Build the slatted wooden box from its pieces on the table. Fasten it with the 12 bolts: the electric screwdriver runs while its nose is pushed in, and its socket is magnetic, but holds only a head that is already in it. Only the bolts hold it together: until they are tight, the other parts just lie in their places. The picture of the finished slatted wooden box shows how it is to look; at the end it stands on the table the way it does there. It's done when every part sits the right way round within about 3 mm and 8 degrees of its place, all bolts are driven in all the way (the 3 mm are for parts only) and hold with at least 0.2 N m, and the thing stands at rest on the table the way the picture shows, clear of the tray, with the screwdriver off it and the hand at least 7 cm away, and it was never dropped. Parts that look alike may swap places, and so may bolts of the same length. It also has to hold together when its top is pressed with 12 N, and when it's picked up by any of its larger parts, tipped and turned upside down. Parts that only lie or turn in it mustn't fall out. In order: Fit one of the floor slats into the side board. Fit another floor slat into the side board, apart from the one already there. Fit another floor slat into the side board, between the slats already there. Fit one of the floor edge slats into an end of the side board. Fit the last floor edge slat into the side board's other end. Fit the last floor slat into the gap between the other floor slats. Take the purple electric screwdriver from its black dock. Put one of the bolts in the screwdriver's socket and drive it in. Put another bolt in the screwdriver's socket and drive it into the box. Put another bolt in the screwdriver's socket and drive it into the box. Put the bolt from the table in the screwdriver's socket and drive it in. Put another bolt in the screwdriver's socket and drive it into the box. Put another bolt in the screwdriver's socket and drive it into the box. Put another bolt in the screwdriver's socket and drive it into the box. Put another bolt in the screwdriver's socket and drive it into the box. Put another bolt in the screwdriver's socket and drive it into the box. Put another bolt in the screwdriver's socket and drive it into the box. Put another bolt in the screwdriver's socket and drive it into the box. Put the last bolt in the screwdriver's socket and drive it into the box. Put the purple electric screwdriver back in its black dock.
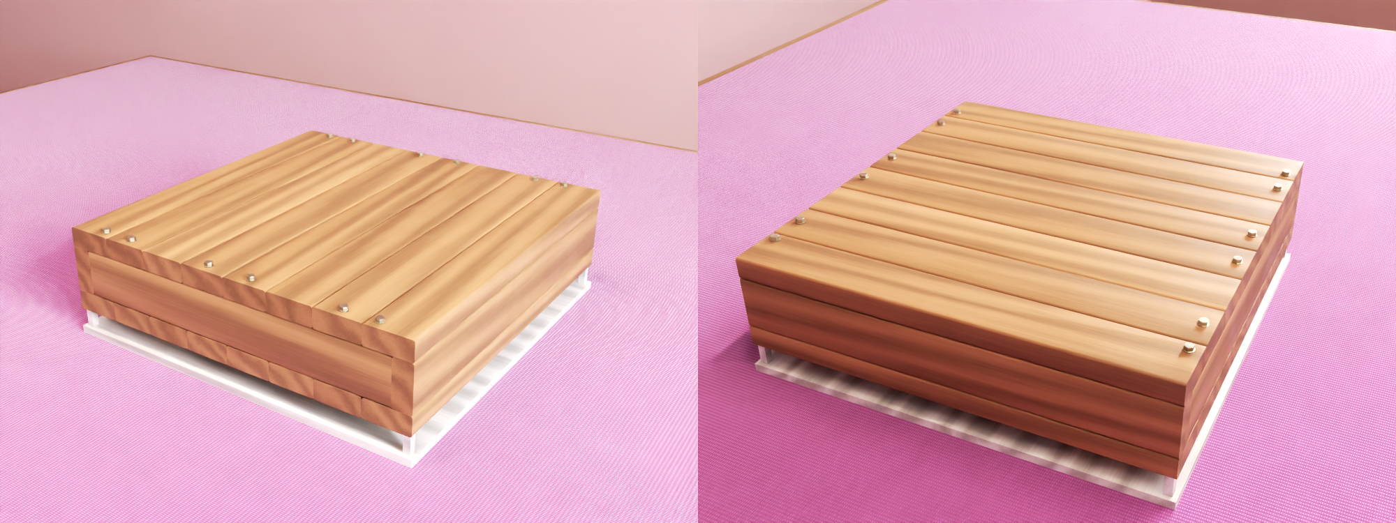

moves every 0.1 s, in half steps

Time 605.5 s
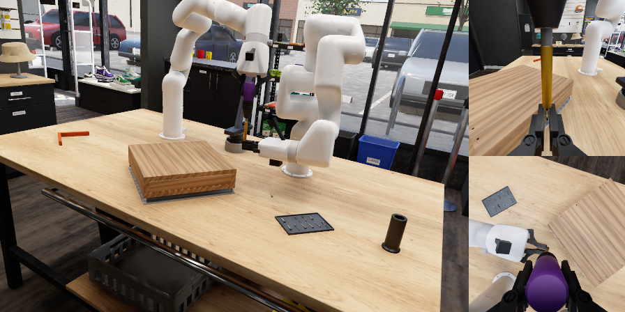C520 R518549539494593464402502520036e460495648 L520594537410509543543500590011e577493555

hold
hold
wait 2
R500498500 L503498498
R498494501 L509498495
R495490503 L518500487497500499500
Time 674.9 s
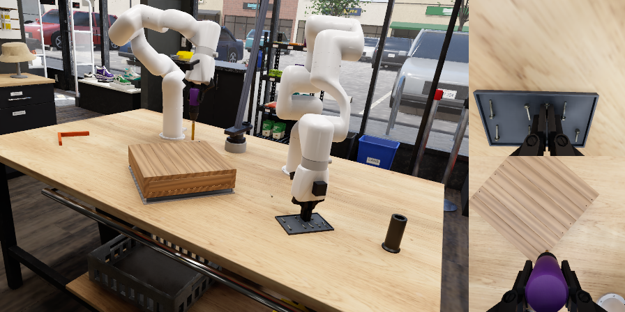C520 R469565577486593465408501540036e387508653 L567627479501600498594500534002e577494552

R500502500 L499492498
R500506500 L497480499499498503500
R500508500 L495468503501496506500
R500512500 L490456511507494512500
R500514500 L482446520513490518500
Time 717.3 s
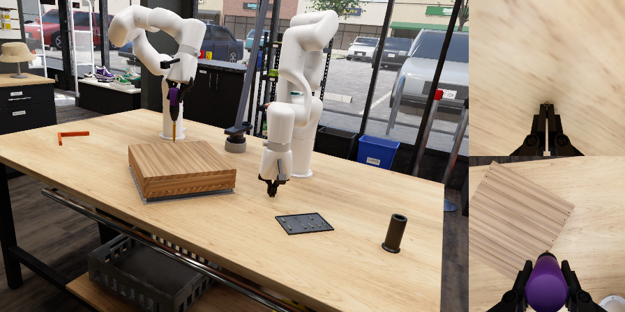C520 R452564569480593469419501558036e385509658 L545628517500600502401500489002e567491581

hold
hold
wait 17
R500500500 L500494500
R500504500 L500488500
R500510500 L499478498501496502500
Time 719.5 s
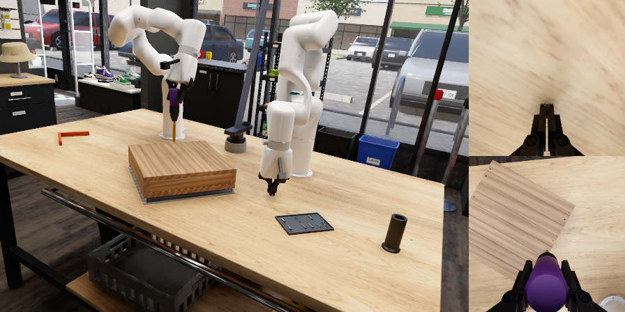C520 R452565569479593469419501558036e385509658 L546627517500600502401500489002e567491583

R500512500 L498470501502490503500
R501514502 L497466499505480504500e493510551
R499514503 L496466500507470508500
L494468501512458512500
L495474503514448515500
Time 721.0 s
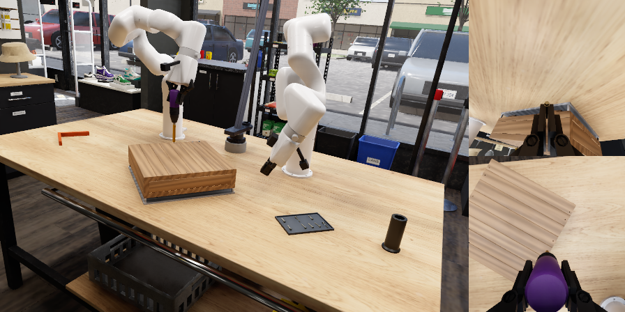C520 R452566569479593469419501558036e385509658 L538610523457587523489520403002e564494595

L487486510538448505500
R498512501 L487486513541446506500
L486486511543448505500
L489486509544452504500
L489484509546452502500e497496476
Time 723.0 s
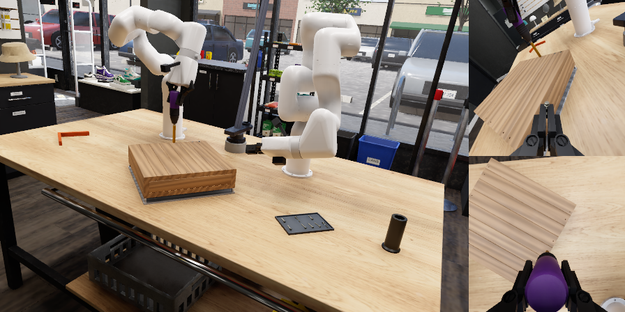C520 R452567569479593469419501558036e386509658 L523596534413525543550544575002e575491565

R498512501 L486488511560486494500
L487488513556488496500
R497512502 L490490511549492496500
L492492507540494497500
L495496503527496498500
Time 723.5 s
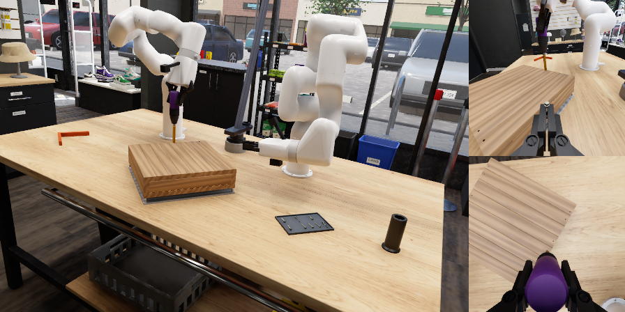C520 R452567569480593469419501558036e385509658 L521594537410510543544505590002e580492556

L496498505518498499500
hold
hold
hold
hold
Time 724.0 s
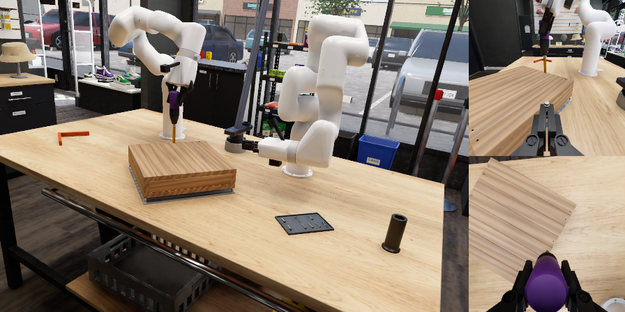C520 R452568569480593469419501558036e385509658 L520594537410508543543500590002e581493555

hold
hold
hold
hold
hold
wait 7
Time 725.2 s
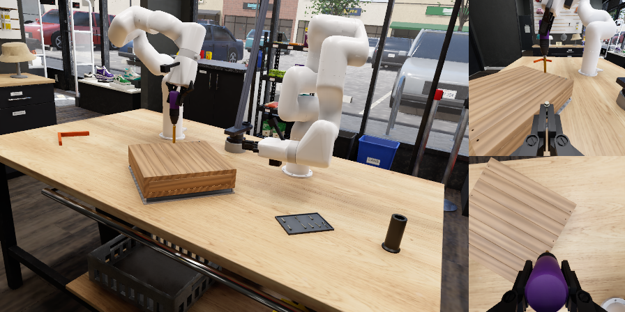C520 R452568569480593469419501558036e385509658 L520594537410508543543501590002e581493555

hold
hold
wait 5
R498508501
R498502501
R498494501
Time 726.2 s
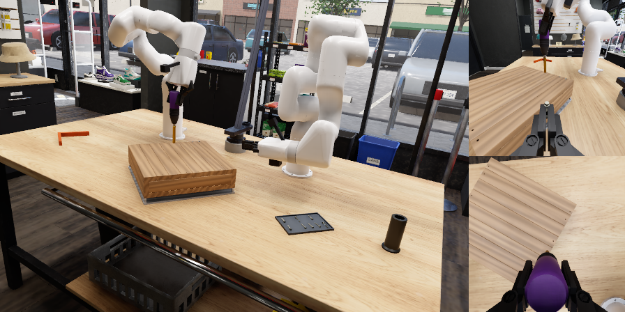C520 R452567569480593469419501558036e385509658 L520594537410508543543501590002e581493555

R500482500
R502464499500498500500e499502494
R510440497501496502500
R517432494500492500500
R526430489500490500500
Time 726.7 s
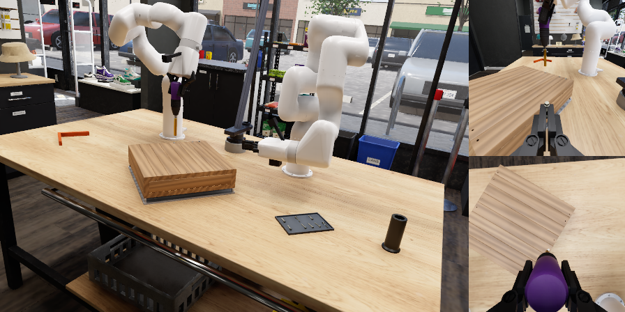C520 R453557568480593469417501555036e386508657 L520594537410508543543500590002e581493555

R531426481500490500500e526480477
R544426476500488500500
R553432472500488500500
R567440468500488500500
R576450468500488500500e564468466
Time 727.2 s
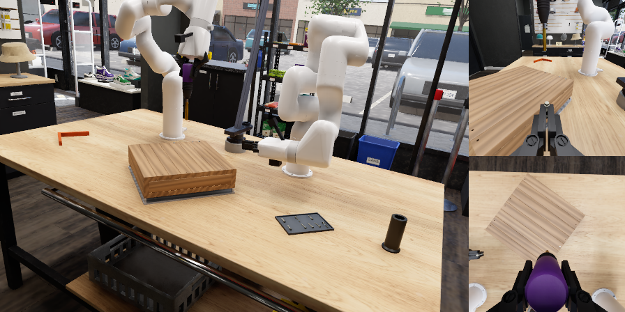C520 R466540562484593467412501547036e397501651 L520594537410508543543501590002e581493555

R580466466500486500500
R578478462497486499500
R580488463497486499500
R582492462497488499500e579478484
R584498461500488500500
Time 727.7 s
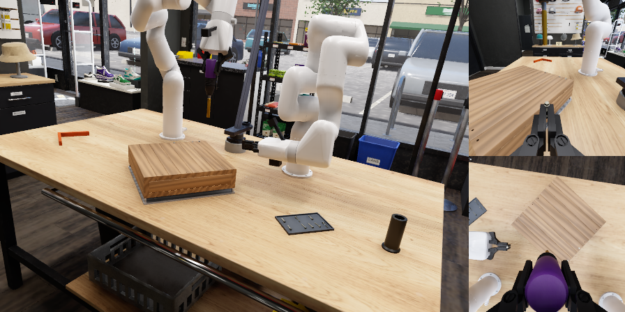C520 R486534552488593465407501536036e417494644 L520594537410508543543501590002e581493555

R586502460499486498500
R586510460497486499500
R579514461497488499500
R571518466497488499500
R556520466495490499500
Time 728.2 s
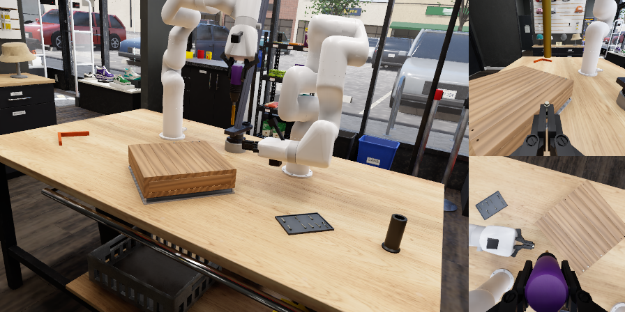C520 R507537544491593464403501525036e451492650 L520594537410508543543501590002e581493555

R542524470497492499500
R535522481497494499500
R525520487499496498500
R511510491499498498500
R502504496e510504501
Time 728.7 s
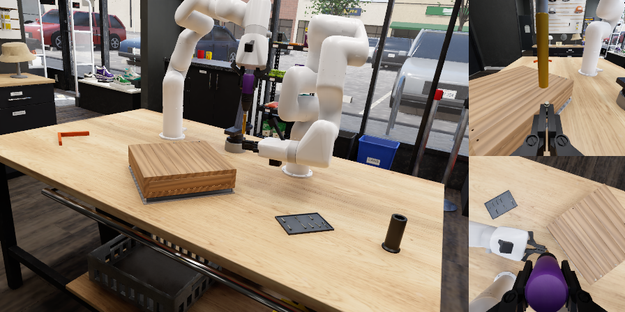C520 R517543539494592462402501519036e462496650 L520594537410508543543500590002e581493555

hold
hold
hold
R500498500
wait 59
R501504502
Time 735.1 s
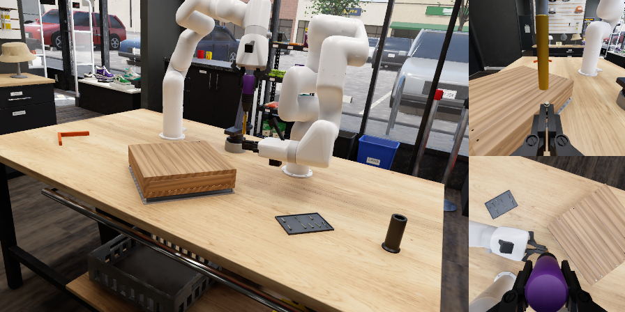C520 R517543539494592462402502519036e463496650 L520594537410508543543501590002e581493555

R499510503
R500516504
R502516503
R502516503
R502510503
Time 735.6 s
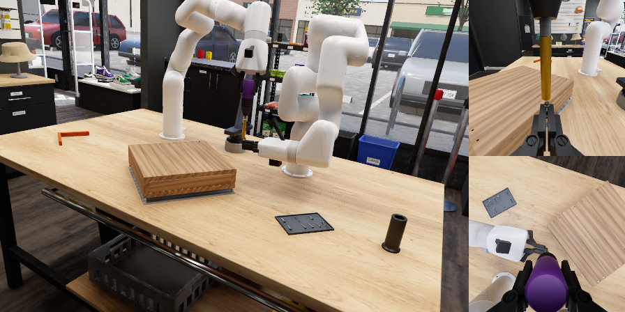C520 R517547539494592462402501519036e462496651 L520594537410508543543501590002e581493555

R501506502
R500508500
R502506499
R500508500 L500498500
R501508502
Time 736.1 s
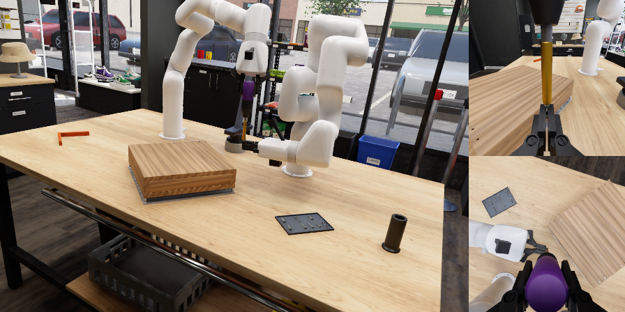C520 R517548539494592462402502519036e462496651 L520594537410508543543500590002e581493555

R501510502
hold
R501510502
hold
R498510501
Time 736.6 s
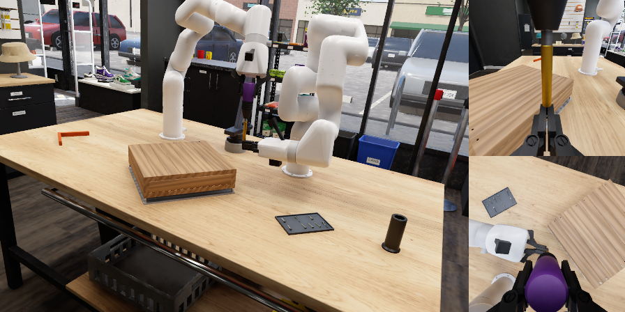C520 R518549539494592462402502519036e462496651 L520594537410509544544501590002e581493555

hold
R498512501
hold
hold
R500506500
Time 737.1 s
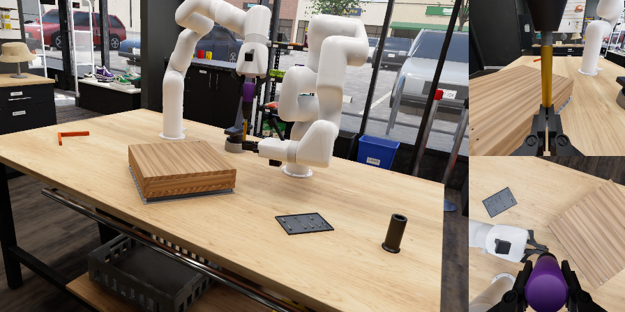C520 R518549539495592462402502519036e462496651 L520594537410509543544501590002e581493555

R500502500
R501500502
R498498501
hold
hold
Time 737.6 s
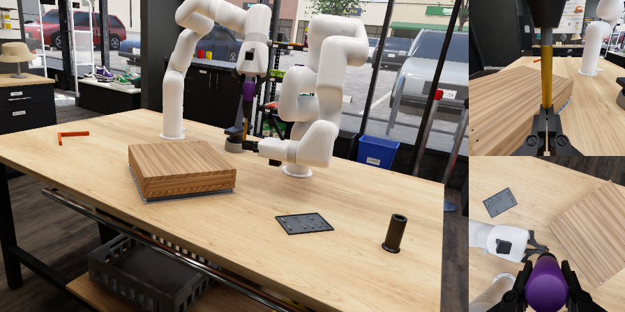C520 R518548539495592462402502519036e462496651 L520594537410508543544500590002e581493555

hold
hold
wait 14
L502500499500500500514
L502500499500500500504
hold
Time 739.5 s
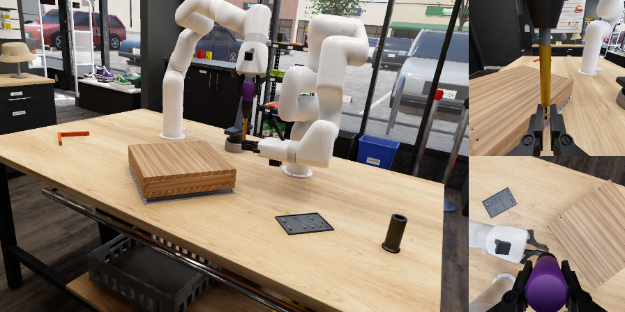C520 R517549539494592461402502519036e462496651 L520594537410508543544500590011e581493555

L499498498
hold
hold
R501498502 L503500501
R500494500 L506500499
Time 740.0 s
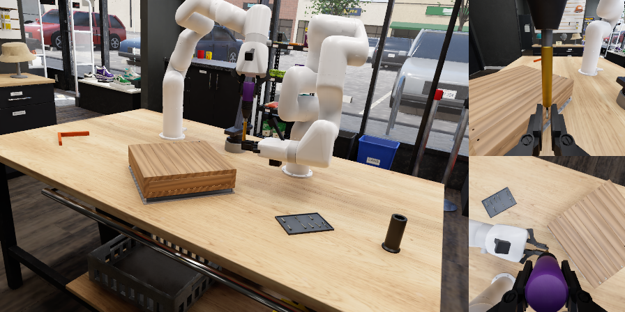C520 R518549539494592462402501519036e462496651 L520594537410508543544501590010e581493555

R497490502 L515500493499500498500
R489480505500504500500 L526500484495500496500
R479472508499506498500 L538500477490500492500
R463464513499508498500e462486507 L546506467482502485500
R447464521500510500500 L553510456472504477500
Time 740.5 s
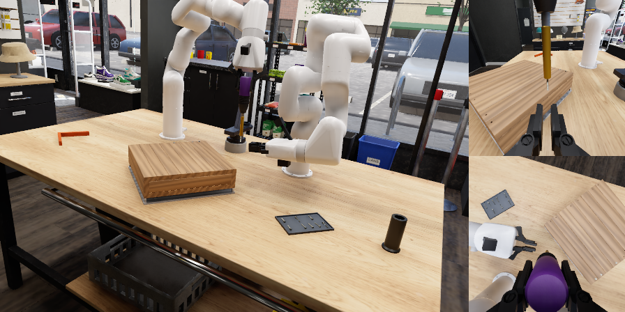C520 R515545541494592462402502522036e457494651 L526594533411514543543503590010e580492558

R435468528503514501500 L558514441463504471500
R422478529503518501500e355488450 L557516432458506465500
R413488530503518501500 L553522426453510458500
R408488533502516499500 L548528421451514455503
R407492531502516499500 L544532419453516454500e472500527
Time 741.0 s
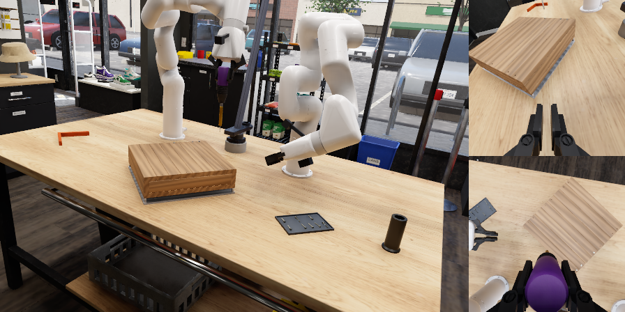C520 R493539548489593464407502536036e424493643 L542600515426558534554521581010e574490570

R406498529501518502500 L542532418456516454500
R407504531501518502500e418522512 L543530417455518453494
R410508533501516502500 L543528420456522452500
R410512533501516502500 L539524422460524449500
R419518535501516502500e437528527 L537526426464522449500
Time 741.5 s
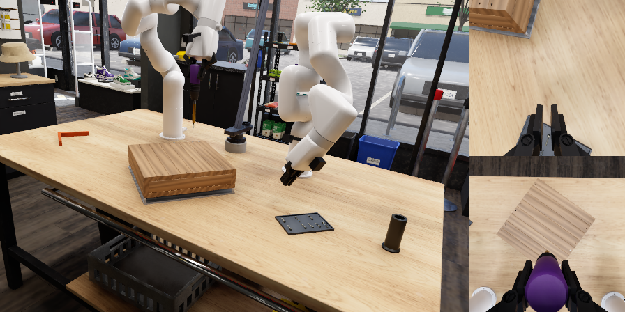C520 R469541556483593466413502549036e402499647 L553607494461591516576522561006e571490571

R417526532500518500500 L535528427464524449500
R419534528500516500500 L532528436470522455500
R425538527501516502500 L526522447476518461500
R438540526501514502500e462526530 L520516460482514471500
R449538520500512500500 L511510472488510479500
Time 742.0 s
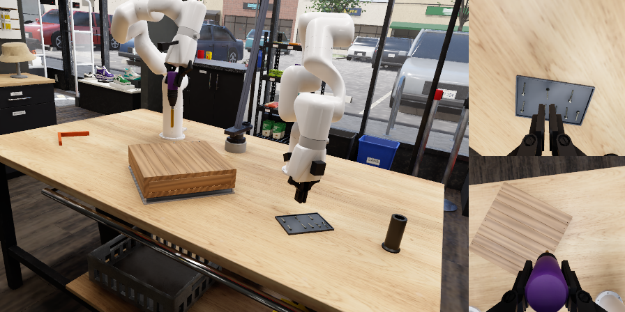C520 R449550563478593469421502561036e388506656 L561613478498600497590504543005e573491565

R462538514500510500500 L508506486493506488500
R477532509 L503502493
R487526506501504502500
R495512499
R499506498
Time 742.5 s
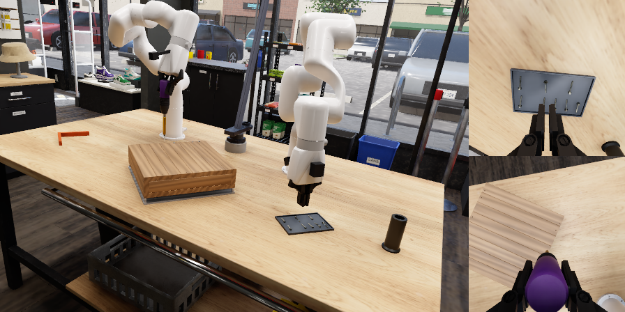C520 R443558565476593470425502566036e385509659 L562613476503600493592500540005e574491563

hold
hold
hold
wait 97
R501500502 L500506500
R501502502 L499516498
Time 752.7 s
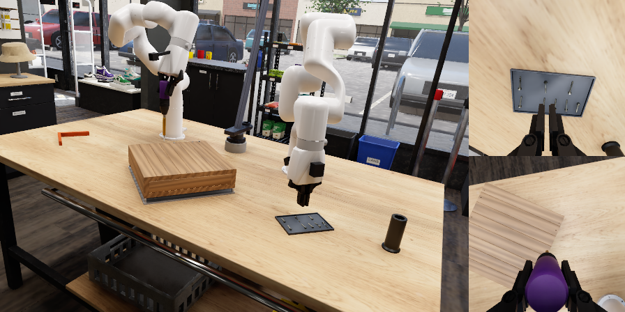C520 R443558565476593471425501566036e385509659 L562614476503600493592500540005e574491563

R501506502 L500532500
R500508500 L502546499
R501510502 L502550499
R500508500 L499542498
Re495504496 L496528498
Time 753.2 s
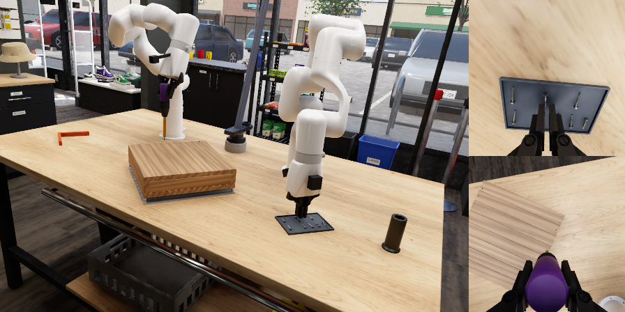C520 R443561565476592471424501565036e385509659 L562624476503600494592500540005e580493553

R500502500 L497518499
R500500500 L497510499
R499500498 L497504502
L498502504
R499498498 L496500505
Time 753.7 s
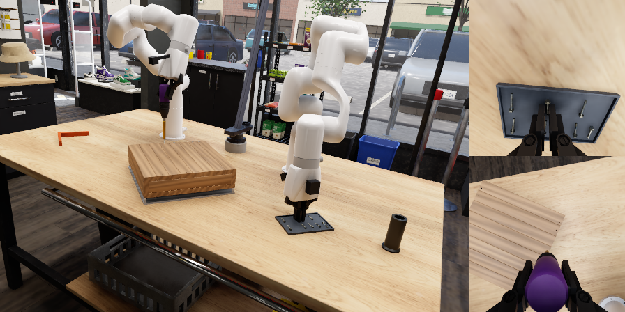C520 R443561565476593471425501566036e384510659 L561627476503600493592500540005e581494550

L499502505503500501500
L499502503505500501500
R503498501 L500504500507500503500e515504491
R503500501 L502504499505500504500
R504500502 L500502500504500502500
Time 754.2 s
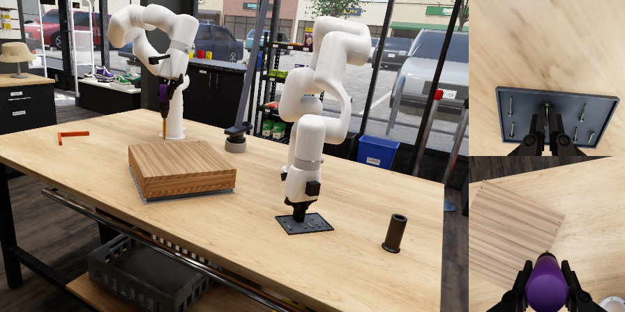C520 R443562565476593471425501566036e385509659 L561627477501600497592500540005e583495549

R501502502
R501500502
hold
hold
hold
hold
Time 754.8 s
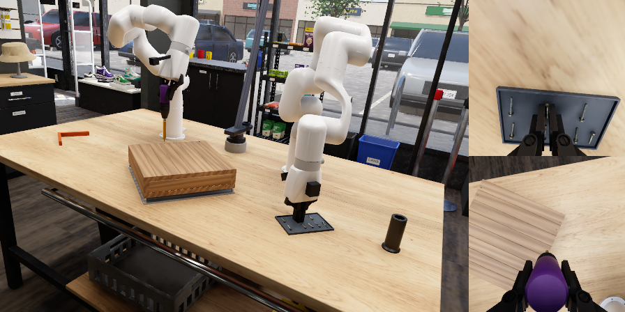C520 R443562565476592471425501566036e385510659 L561627477501600498592500540005e584495549

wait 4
R500500500 L500500500500500500495
R500504500
R500508500
R500510500
R500508500
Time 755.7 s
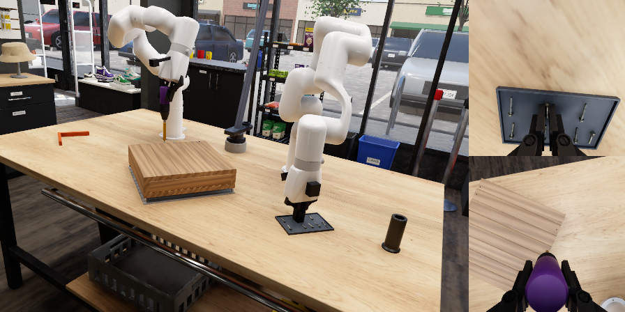C520 R443564565476593471425501566036e385510659 L561627477501600498592500540005e583495549

hold
hold
hold
hold
hold
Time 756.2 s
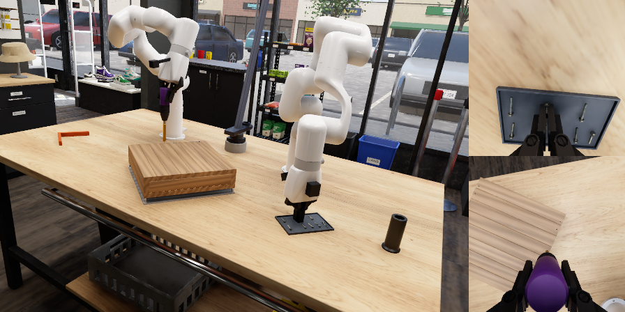C520 R443564565476593471425501566036e385510659 L561627477501600498592500540002e584495549

hold
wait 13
R500500500 L500496500
R500504500 L501490502
R500508500 L499476503501498502500
R501510502 L498464508504496507500
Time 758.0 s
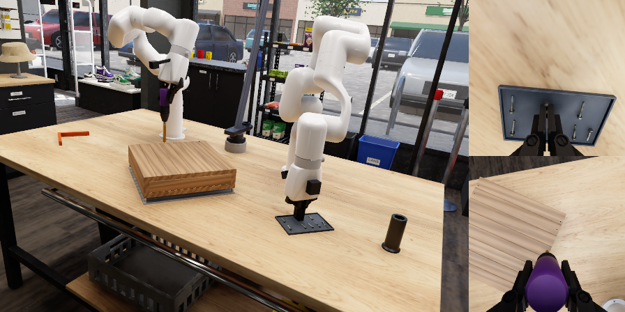C520 R443565565476593471425501566036e385510659 L561625477500600498591500541002e582494551

R501512502 L490452515508492514500
R499516503 L484446531514488522500
R498514501 L472444543519484531500
L462444553524480539500
R499512503 L452450567531478544500
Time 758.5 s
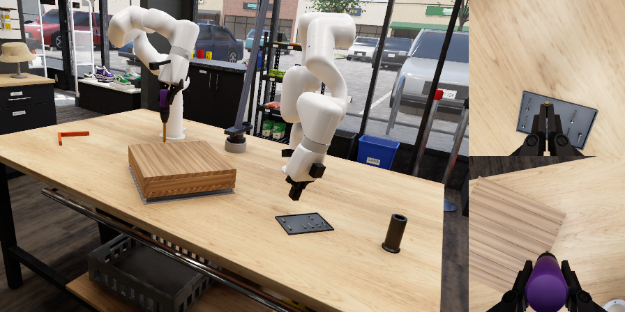C520 R444566565476592471425501566036e385509659 L556612486478597510584514553002e572491566

L444456576534478547500
L439464584539478549500
L438466587541478548500
R498512501 L440470583542480547500
L441474580544480546500
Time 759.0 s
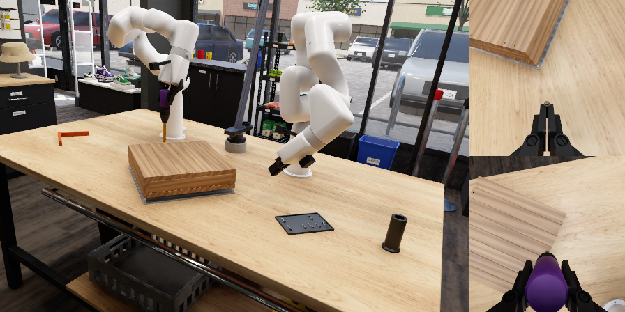C520 R443566565476592471425501566036e385509659 L543603505443577528566523572002e568491572

R498512501 L440478583547482546500
L441480587546486545500
L445482587547490542500
L450480580547490539500
L456482566541492533500
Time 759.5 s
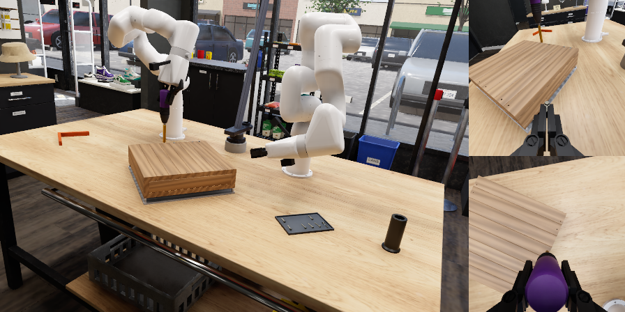C520 R443566565476593471425501566036e385509659 L526597527415531541546510588002e576491564

L463486558534496529500
R498512501 L476490541524498520500
L483494527514498512500
L491498512508500505500
R499512503 L496500505504500502500
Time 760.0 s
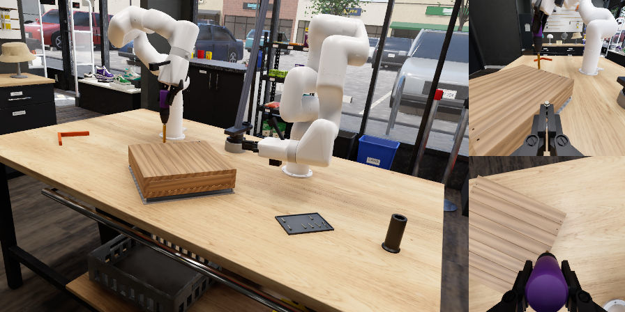C520 R443567565476593471425501566036e385509659 L520594537410509543543501590002e582493556

hold
hold
R498512501
hold
hold
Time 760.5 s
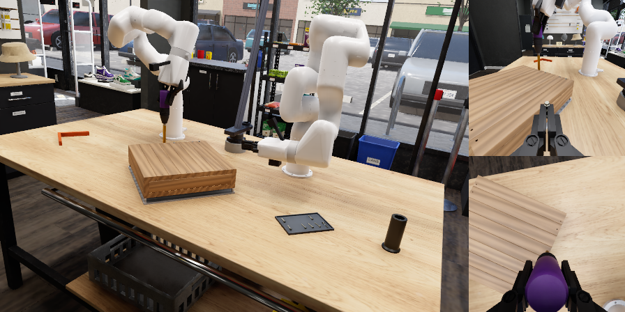C520 R443567565476593471425501566036e385509659 L520594537410508543543500590002e582493555

R499512503
hold
hold
hold
R500512500
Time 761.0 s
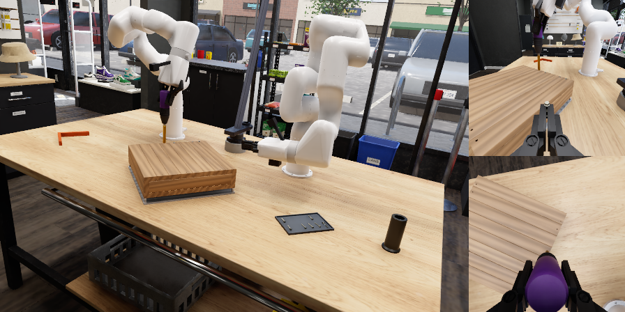C520 R443567565476592471425501566036e385509659 L520594537410508543543500590002e582493555

hold
hold
hold
hold
R501512502
